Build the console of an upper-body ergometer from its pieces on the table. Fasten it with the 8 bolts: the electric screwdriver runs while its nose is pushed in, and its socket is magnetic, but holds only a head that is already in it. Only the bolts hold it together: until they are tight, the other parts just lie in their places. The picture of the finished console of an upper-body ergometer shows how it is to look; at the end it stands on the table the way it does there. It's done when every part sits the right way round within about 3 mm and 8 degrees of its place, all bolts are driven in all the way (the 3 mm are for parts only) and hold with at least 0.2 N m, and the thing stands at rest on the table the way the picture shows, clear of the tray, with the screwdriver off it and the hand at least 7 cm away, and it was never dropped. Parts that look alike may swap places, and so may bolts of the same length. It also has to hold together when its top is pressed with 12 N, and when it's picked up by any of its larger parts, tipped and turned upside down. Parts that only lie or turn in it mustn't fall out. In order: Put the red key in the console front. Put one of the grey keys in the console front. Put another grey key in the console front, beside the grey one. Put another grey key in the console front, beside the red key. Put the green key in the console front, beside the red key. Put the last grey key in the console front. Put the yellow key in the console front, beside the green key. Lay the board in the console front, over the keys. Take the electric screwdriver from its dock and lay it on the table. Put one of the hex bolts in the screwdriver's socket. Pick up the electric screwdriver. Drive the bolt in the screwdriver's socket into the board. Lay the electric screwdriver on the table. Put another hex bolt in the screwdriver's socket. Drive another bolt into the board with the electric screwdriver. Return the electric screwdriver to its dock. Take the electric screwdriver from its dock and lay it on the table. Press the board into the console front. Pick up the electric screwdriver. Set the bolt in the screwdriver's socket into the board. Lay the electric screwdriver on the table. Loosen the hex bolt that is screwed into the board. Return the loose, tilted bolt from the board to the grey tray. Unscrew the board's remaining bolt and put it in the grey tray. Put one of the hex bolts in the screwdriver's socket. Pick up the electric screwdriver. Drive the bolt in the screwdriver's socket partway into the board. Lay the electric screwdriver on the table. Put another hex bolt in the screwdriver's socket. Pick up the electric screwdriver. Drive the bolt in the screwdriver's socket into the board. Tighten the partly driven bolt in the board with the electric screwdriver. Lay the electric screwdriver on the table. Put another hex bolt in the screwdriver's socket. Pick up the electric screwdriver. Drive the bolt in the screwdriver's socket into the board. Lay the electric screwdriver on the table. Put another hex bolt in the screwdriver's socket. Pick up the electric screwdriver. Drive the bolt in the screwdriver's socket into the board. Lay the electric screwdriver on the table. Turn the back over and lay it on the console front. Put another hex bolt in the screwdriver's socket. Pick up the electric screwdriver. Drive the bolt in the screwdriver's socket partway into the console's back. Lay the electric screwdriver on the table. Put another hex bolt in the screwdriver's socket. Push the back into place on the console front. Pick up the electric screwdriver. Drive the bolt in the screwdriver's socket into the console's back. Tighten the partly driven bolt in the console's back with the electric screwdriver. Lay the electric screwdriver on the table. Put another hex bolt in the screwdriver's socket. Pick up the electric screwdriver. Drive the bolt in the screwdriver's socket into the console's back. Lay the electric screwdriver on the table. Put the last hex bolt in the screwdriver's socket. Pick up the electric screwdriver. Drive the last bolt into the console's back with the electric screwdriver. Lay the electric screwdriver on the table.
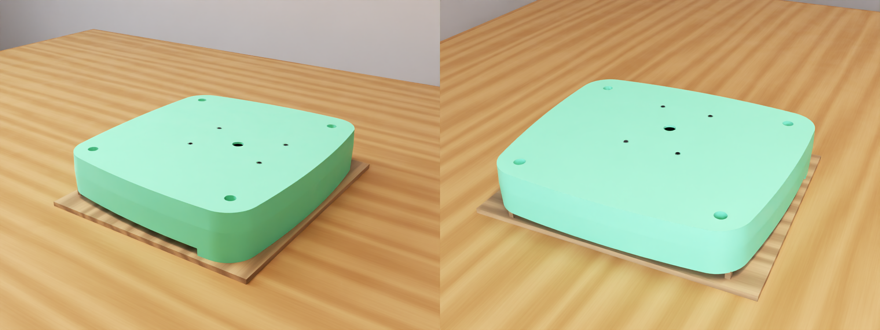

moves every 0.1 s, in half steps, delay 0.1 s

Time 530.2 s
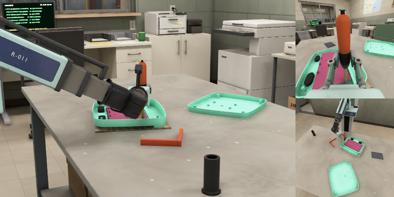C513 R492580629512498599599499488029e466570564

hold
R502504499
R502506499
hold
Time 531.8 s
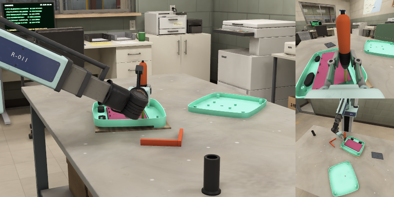C513 R492580629512497599599499488029e466571564

R500506500
R500508500495500498500
hold
R501506502
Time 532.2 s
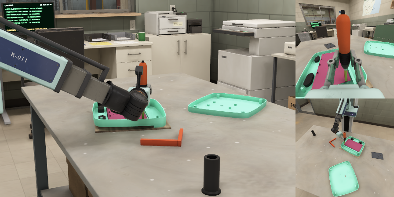C513 R492580629513496599599499487029e466571564

hold
hold
hold
hold
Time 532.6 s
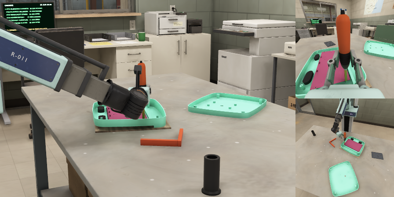C513 R492581630512499599599496488029e466570564

hold
hold
hold
hold
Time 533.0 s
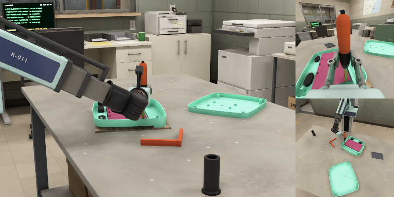C513 R492580629513496599599499487029e466571564

hold
hold
hold
hold
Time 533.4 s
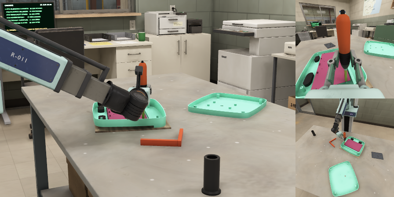C513 R492580629513496599599499487029e466571564

hold
hold
hold
hold
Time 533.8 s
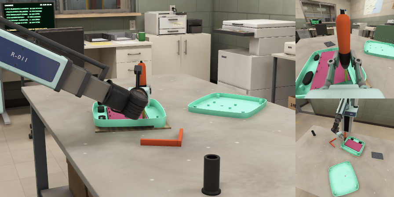C513 R492580630512499599599496488029e466570564

hold
hold
hold
hold
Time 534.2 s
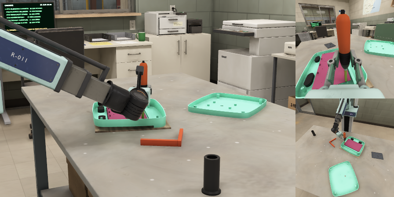C513 R492580629513497599599501487030e466571564

hold
hold
hold
hold
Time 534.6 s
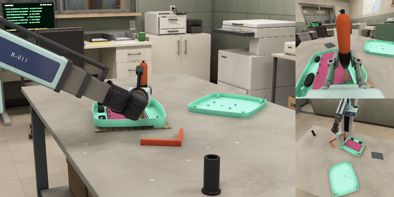C513 R493580629513497599599501487030e466571564

hold
hold
hold
hold
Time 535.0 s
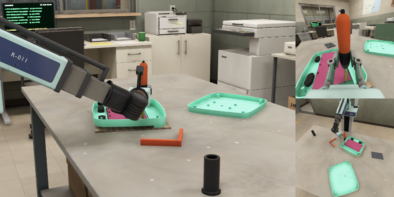C513 R492580629513497599599501487030e466571564

hold
hold
hold
hold
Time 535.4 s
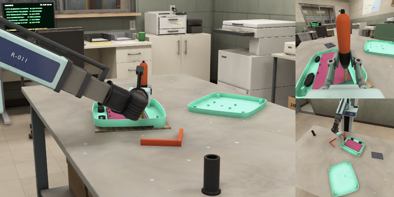C513 R492580629513497599599501487029e466571564

hold
hold
hold
hold
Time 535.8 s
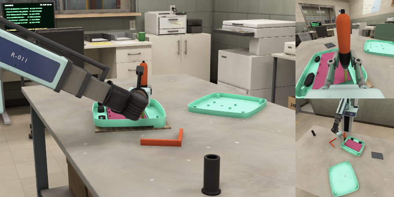C513 R493580629513497599599501487029e466571564

hold
hold
hold
hold
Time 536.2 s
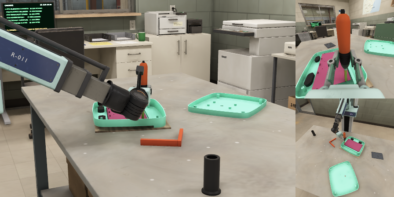C513 R493580629513497599599501487030e466571564

hold
hold
hold
hold
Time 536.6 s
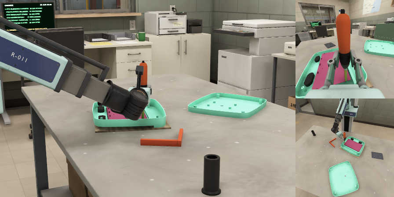C513 R492580629513497599599501487029e466571564

hold
hold
hold
hold
